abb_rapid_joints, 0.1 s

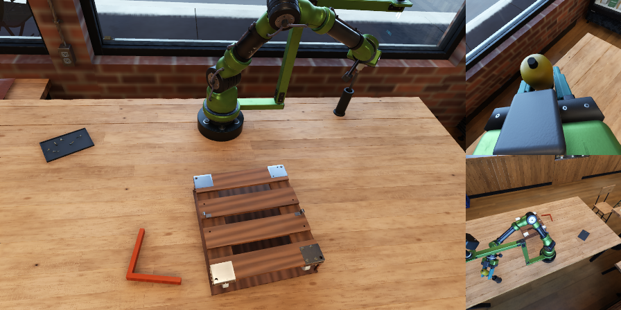R joints -37 28 56 103 31 41 -100, -73 508 239, -65 50 -57, 61 79 0, 40. Camera 837 -120 778, -66 14 -74, 12 99 8
MoveAbsJ [-36.9,28.4,55.7,102.7,31.0,40.8,-100.2], vmax, fine, tool0;
g_MoveTo 40.2;

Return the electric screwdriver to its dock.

MoveAbsJ [-36.8,32.1,56.2,105.2,32.7,35.9,-102.8], vmax, fine, tool0;
g_MoveTo 24.1;
